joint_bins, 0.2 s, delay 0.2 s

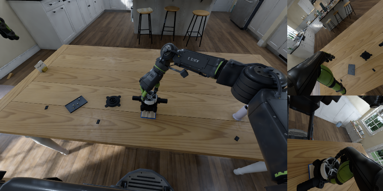R joints 88 13 -95 65 -52 78 89, 475 21 152, 5 6 -100, -71 71 1, 40, tips 15 8 125, 15 81 126, 6 44 68, -10 41 61, -22 40 55. L joints 7 99 36 103 99 -94 18, 366 445 445, 0 0 -100, -100 0 0, 96, tips 15 12 123, 21 -106 124, 4 -106 125, -13 -107 122, -28 -104 102. Torso joints 393. Base. Head 6 50. Camera 100 11 598, 64 6 -76, 10 -99 0

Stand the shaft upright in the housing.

126 128 127 127 127 127 127 67 128 128 128 128 128 128 128 128 128 128 128 128 128 128 128 128 128 128 128 128 128 128 255 128 128 128 128 128 128 128 128 128 128 128 128 128 128 128 128 128 128 128 128 128
